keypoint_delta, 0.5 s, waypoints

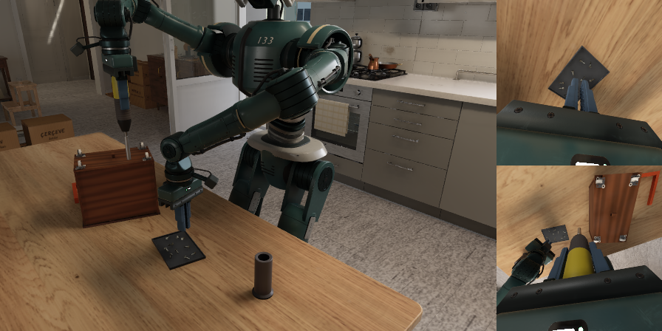R -320 209 929, 0 100 0, -54 0 84, 38. L -160 493 811, 1 100 0, -53 1 -85, 6. Base. Camera 577, 0 38 93, 100 -1 0

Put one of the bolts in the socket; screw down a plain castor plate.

R500499499480500532519501470 L487552486489499502508499496 B501501501
